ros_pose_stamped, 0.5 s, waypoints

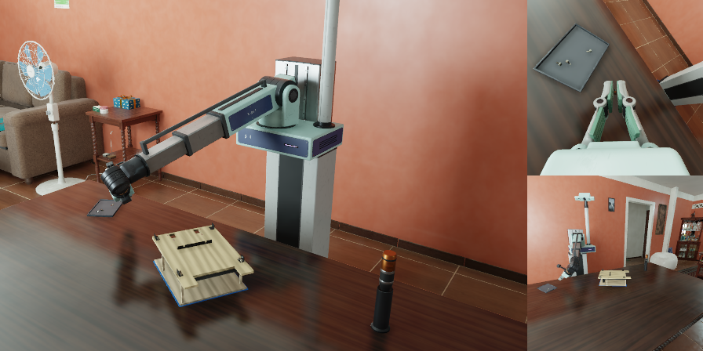R 609 -283 75, -60 -52 -61, -79 51 35, 6. Base. Camera 1731 1055 792, -78 -52 -35, -56 83 3
pose: {position: {x: 0.6092, y: -0.2832, z: 0.0754}, orientation: {x: 0.494, y: -0.749, z: 0.058, w: 0.438}}
gripper: {position: 0.0063}
base: {forward: 0.0000, left: 0.0000, turn_left: 0.000}

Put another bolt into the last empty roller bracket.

pose: {position: {x: 0.6220, y: -0.0892, z: 0.1178}, orientation: {x: 0.724, y: -0.644, z: -0.049, w: 0.241}}
gripper: {position: 0.0062}
base: {forward: 0.0000, left: 0.0002, turn_left: 0.000}
